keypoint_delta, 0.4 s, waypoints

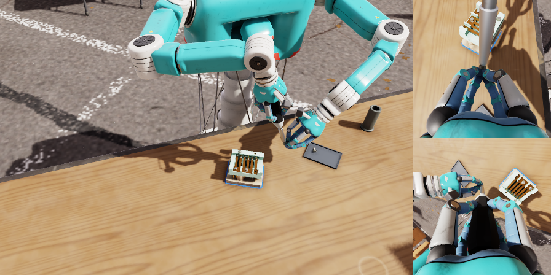R 198 668 739, 33 94 9, -88 27 38, 27, tips 0 -20 123, 21 0 123, 0 20 122, -19 0 122. L 264 823 759, -64 74 -20, -72 -50 48, 0, tips 0 4 123, 6 0 123, 0 -5 123, -6 0 123. Base. Camera 922, 1 72 69, 100 -1 0

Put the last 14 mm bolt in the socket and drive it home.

R503506500487504507513496496t501522487i466501477m505468478r530501480 L500499500497497502504501498t500475481i467500471m500532471r533500471 B500500500
